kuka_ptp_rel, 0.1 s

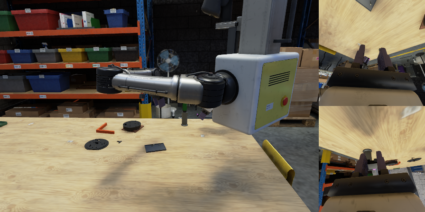R joints 66 58 -94 127 -137 56 -131, 443 -193 93, 42 28 -86, -53 85 1, 25. L joints 97 45 -99 115 100 -71 -26, 463 139 247, -4 -25 -97, 100 -7 -2, 35. Torso joints 314. Base. Camera -418 776 583, 77 -56 -31, -59 -81 -3

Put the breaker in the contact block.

R: PTP_REL {A1 -0.05, A2 -1.49, A3 0.63, A4 -0.52, A5 -1.38, A6 -4.06, A7 -1.91}
R: GRIP(0.2)
L: PTP_REL {A1 -0.56, A2 -3.11, A3 0.17, A4 -3.35, A5 2.01, A6 0.84, A7 -4.35}
SET_torso({t1 -2.2})
